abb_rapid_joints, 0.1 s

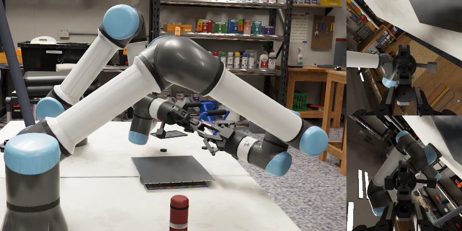R joints 8 55 65 11 34 -61, 541 -18 161, -63 75 18, -62 -36 -70, 26. L joints 15 38 132 248 55 38, 513 17 169, 63 -75 -18, 46 55 -70, 26. Camera 232 -1391 485, 14 97 -19, 99 -13 4
T_ROB_R: MoveAbsJ [7.7,55.1,64.6,11.2,33.7,-60.7], vmax, fine, tool0;
T_ROB_R: g_MoveTo 25.8;
T_ROB_L: MoveAbsJ [15.2,37.7,132.4,247.7,55.5,38.1], vmax, fine, tool0;
T_ROB_L: g_MoveTo 26.0;

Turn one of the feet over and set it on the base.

T_ROB_R: MoveAbsJ [7.7,55.1,64.7,11.3,33.7,-60.5], vmax, fine, tool0;
T_ROB_R: g_MoveTo 16.1;
T_ROB_L: g_MoveTo 40.2;
